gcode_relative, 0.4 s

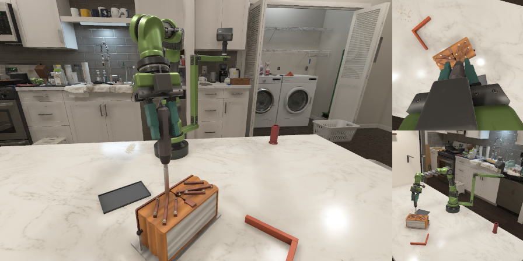R 340 -338 279, 32 -13 -94, -36 -93 0, 33. Camera 634 -599 417, -59 74 -33, 78 62 0

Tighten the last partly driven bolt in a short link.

G91 G1 X0.5 Y0.8 Z8.1 A-0.1 B0.2 C2.4 S23.0
